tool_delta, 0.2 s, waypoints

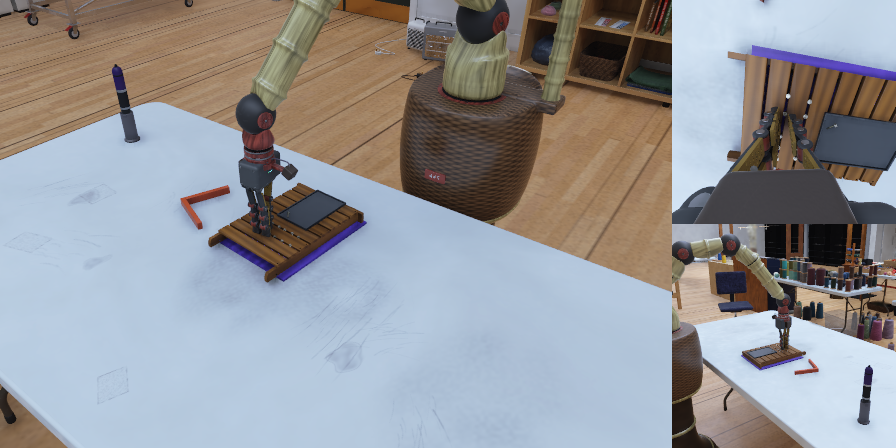R -165 772 1090, -1 100 0, 48 0 88, 13. Base. Camera 828, 0 58 82, 100 0 0

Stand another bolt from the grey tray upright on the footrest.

R505501501500500504501 B500500500
